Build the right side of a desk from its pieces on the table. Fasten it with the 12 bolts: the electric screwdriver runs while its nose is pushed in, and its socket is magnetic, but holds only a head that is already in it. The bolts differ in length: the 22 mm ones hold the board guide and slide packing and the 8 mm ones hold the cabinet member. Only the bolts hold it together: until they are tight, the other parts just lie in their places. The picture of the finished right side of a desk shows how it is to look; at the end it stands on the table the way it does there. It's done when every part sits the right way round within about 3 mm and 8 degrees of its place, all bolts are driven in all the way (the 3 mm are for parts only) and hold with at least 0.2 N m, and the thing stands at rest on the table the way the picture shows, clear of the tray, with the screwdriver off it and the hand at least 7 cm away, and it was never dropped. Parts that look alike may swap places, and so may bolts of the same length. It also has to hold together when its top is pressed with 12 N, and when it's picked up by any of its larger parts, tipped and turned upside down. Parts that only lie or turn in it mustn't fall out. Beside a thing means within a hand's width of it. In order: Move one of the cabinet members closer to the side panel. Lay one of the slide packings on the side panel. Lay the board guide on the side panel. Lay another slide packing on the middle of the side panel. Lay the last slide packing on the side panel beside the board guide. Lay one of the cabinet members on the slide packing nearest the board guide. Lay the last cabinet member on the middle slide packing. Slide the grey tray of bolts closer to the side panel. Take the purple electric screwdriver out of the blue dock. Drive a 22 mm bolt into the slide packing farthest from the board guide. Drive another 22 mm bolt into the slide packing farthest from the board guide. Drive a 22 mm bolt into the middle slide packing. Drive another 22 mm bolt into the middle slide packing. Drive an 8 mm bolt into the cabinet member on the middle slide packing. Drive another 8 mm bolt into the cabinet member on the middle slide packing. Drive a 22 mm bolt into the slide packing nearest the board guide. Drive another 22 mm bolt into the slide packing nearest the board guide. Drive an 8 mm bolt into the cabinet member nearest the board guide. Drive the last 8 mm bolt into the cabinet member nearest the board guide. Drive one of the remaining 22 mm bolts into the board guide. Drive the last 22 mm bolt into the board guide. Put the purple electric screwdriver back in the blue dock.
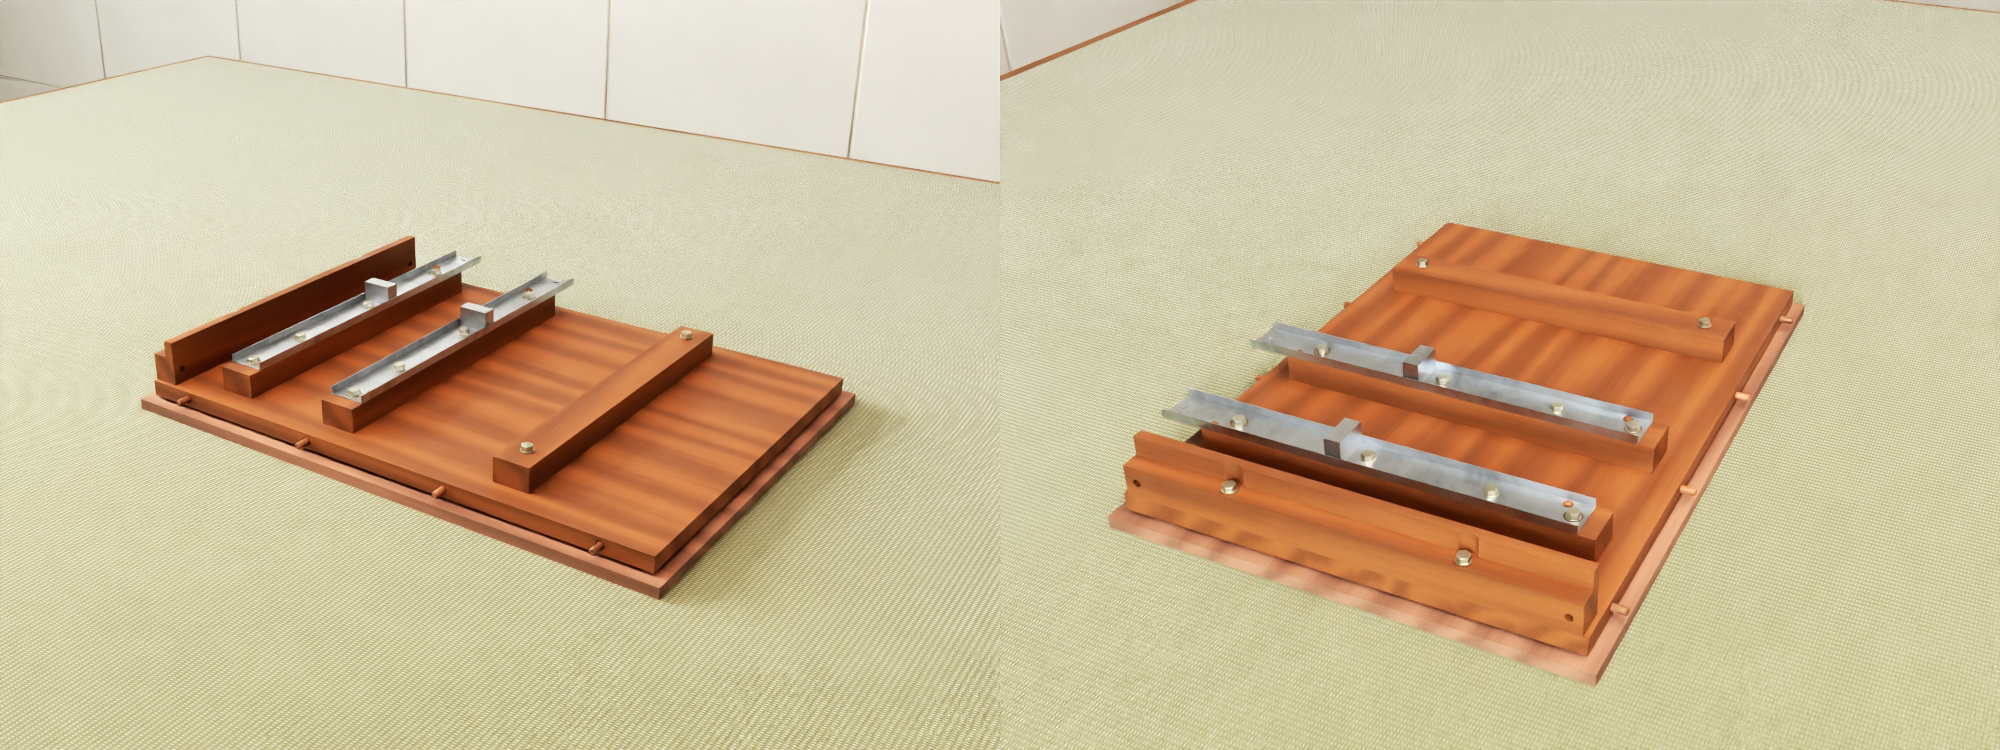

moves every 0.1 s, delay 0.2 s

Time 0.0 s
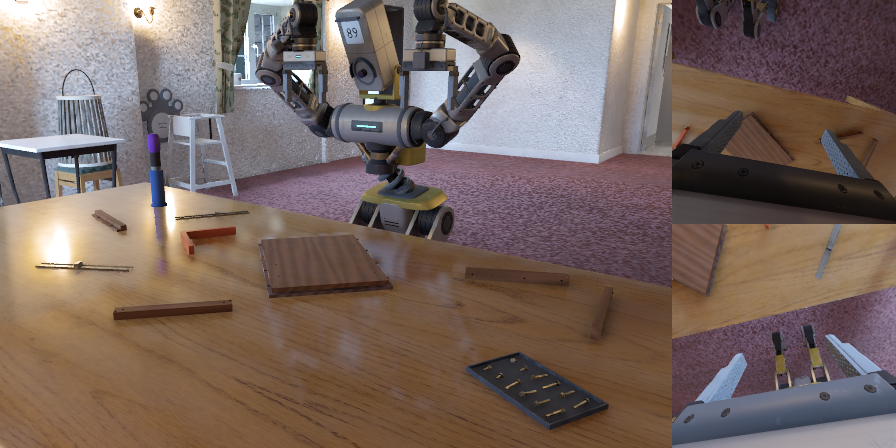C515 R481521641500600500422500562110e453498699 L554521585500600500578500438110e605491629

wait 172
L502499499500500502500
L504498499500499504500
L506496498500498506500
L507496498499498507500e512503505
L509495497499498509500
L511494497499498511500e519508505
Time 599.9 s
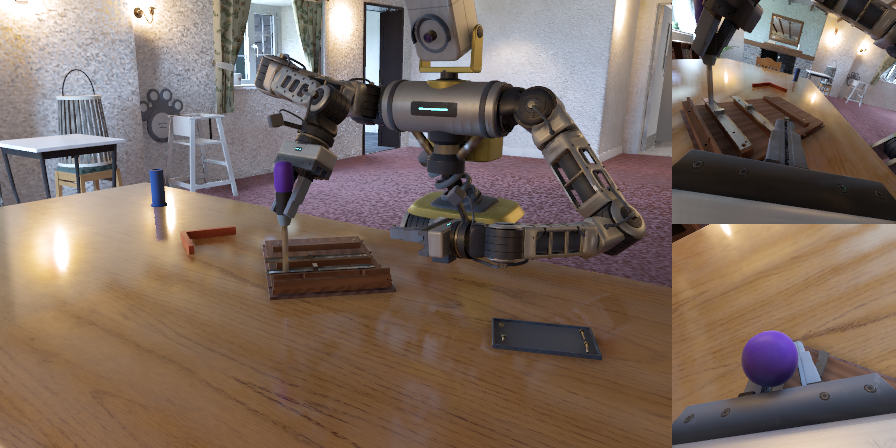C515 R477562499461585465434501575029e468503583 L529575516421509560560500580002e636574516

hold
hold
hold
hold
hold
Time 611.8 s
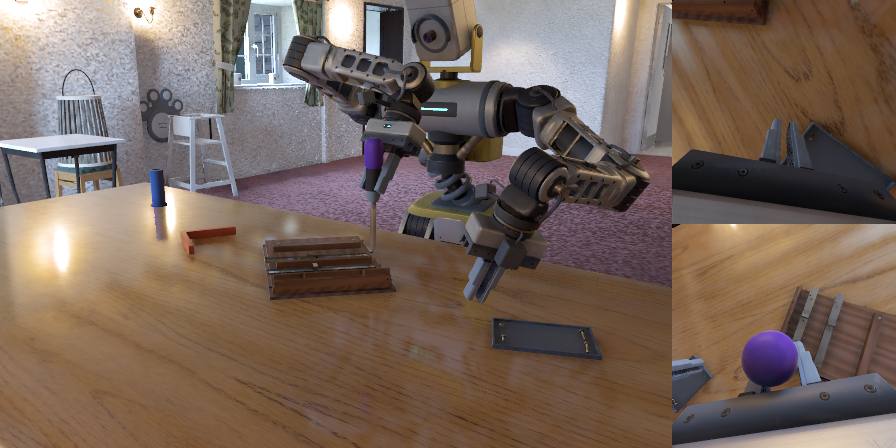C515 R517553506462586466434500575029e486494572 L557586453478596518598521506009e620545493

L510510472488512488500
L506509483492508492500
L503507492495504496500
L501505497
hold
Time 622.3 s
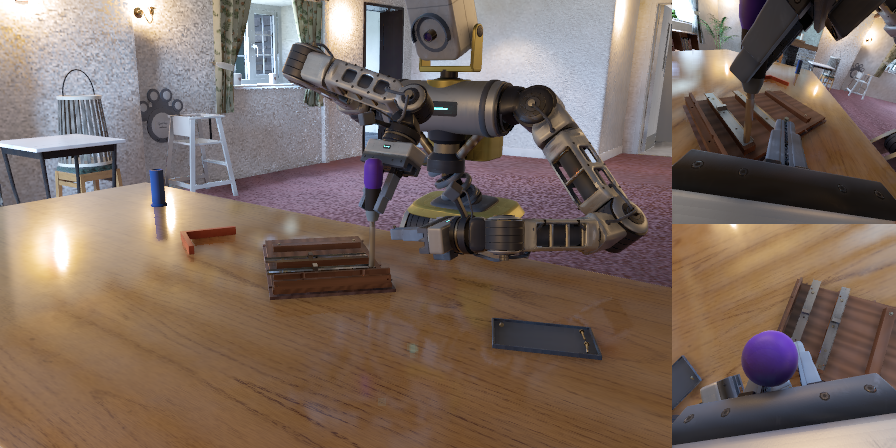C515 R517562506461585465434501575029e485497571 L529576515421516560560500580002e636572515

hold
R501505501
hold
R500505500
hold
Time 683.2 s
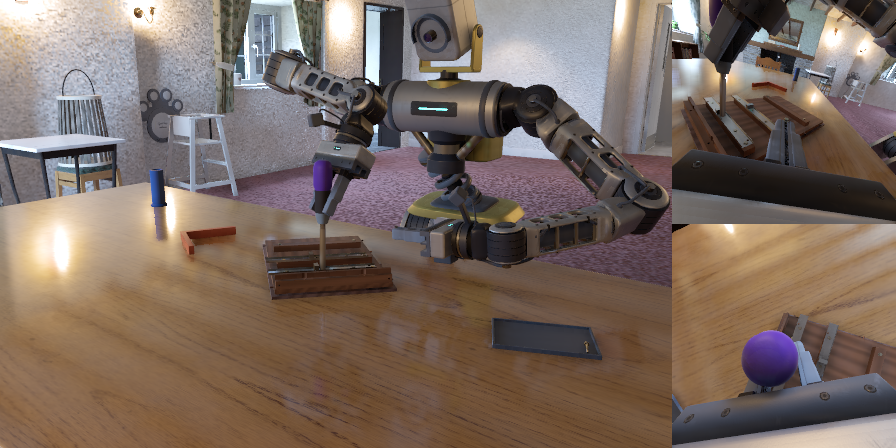C515 R494562503460585464434501575029e473501579 L530575516421509560560500580002e640560507

R503472500
R506482503
R513487505
R521484506
R530483510
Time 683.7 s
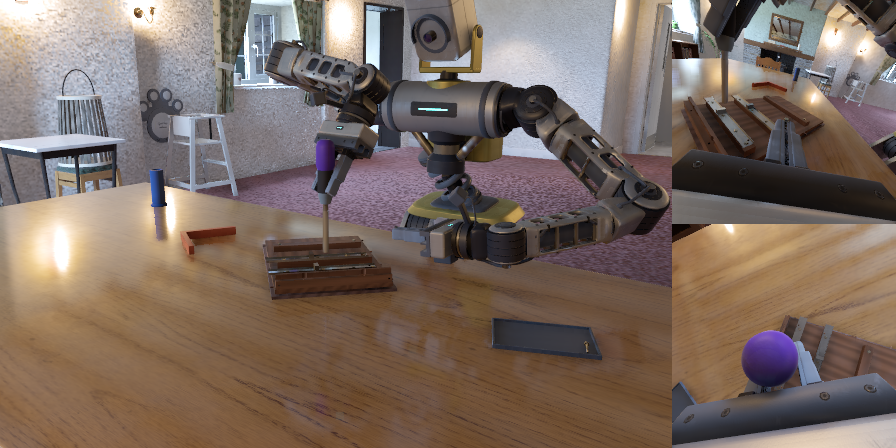C515 R497552504461585465434500575029e475495580 L530576515421509560560500580002e640560507

R537484512
R542482513e520485492
R543481513
R539484512
R532490510
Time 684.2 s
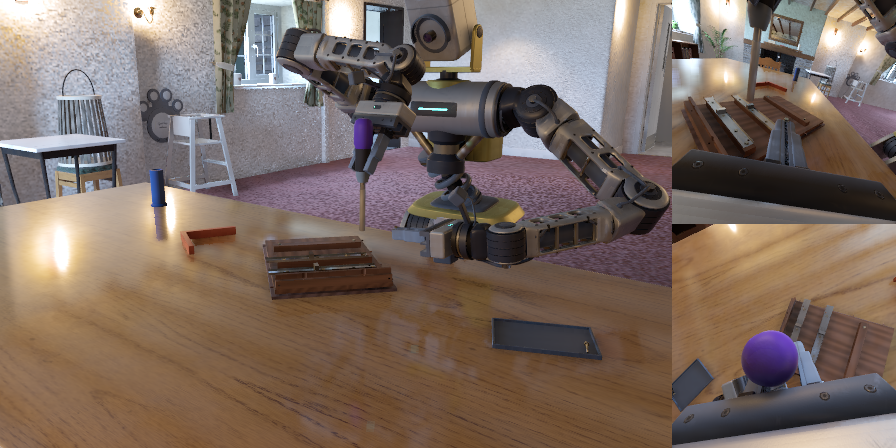C515 R517542510461585465434500575029e484488576 L530575515421509560560500580002e640560507

R523496508
R514500505
R506503503
R502503501
R500502500
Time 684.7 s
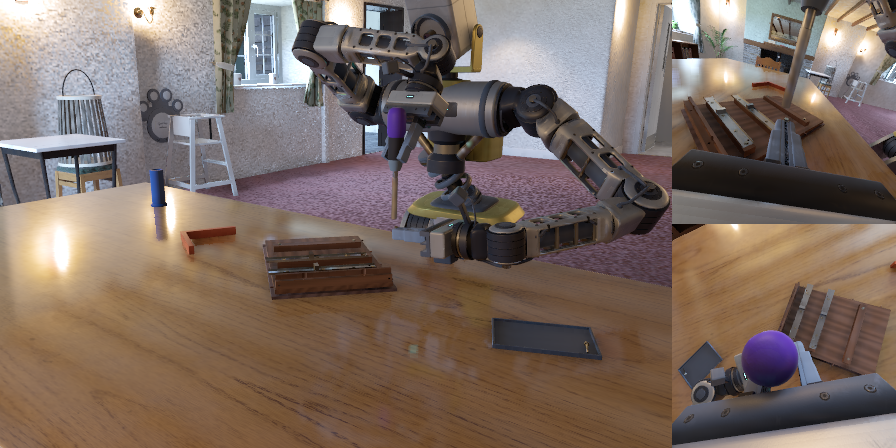C515 R528540514461585465434500575029e491486573 L530576515421509560560500580002e640560507

R500501500
hold
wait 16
L500499500
L500498499
L500497499
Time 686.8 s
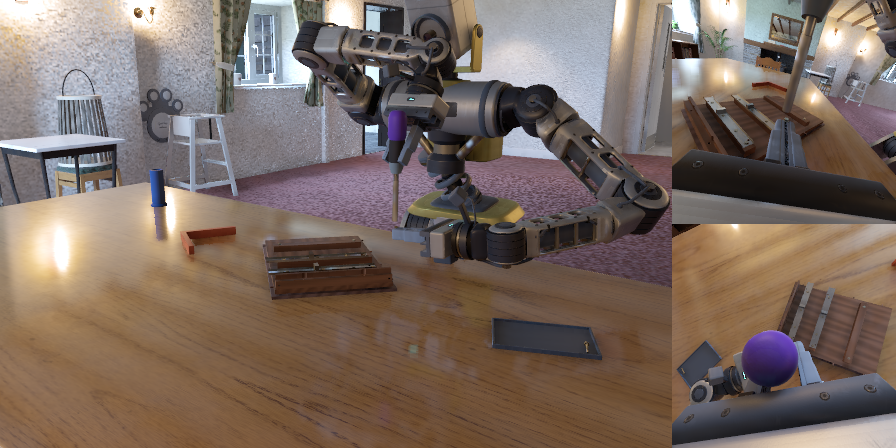C515 R528541514461585465434500575029e491486573 L530576515421509560560500580002e640560507

L500498499
L500498499
L500498499
L500498500
L500498501
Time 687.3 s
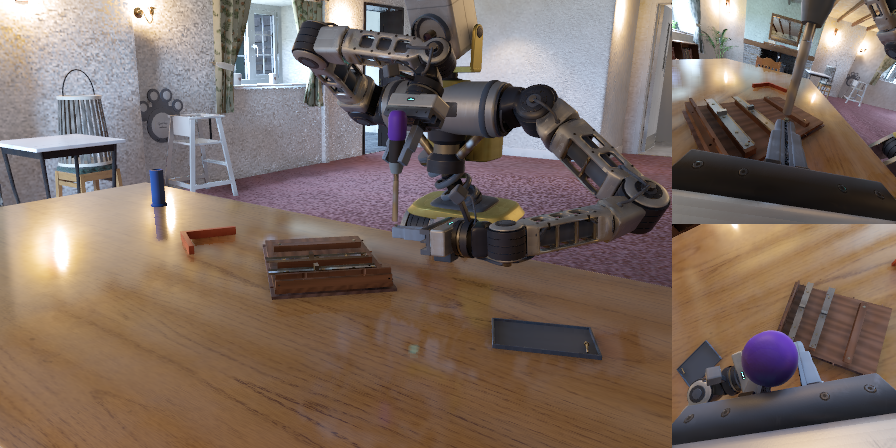C515 R528541514461585465434500575029e491486573 L530574515421509560560500580002e640560507

hold
L500498500
L499498501
L499497501
L499497501
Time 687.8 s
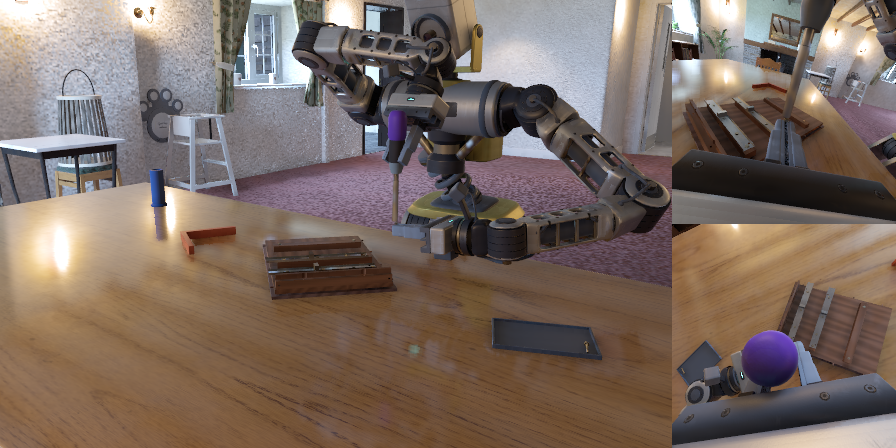C515 R528541514461585465434500575029e491486573 L530573515421509560560500580002e641559506

L500496500
L500496501
L499495500
L499494500
hold
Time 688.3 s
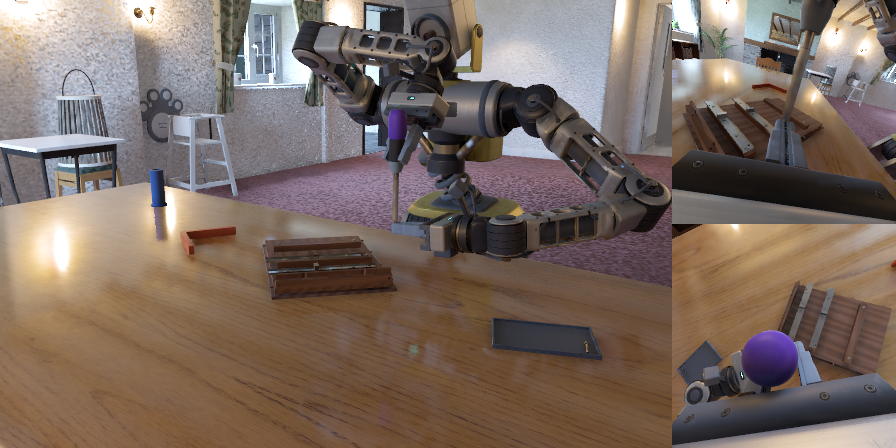C515 R528540514461585465434500575029e491486573 L529572515421509560560500580002e641559506

L500495500
L500497500
L499496500
hold
L500497500
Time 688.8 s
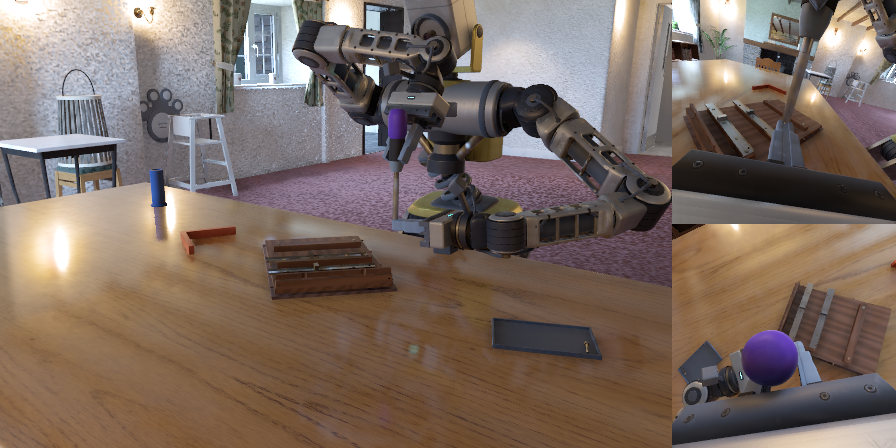C515 R528540514461585465434500575029e491486573 L529571515421509560560500580000e641558506

L500497500
hold
L500500500
L500502501
L500503500
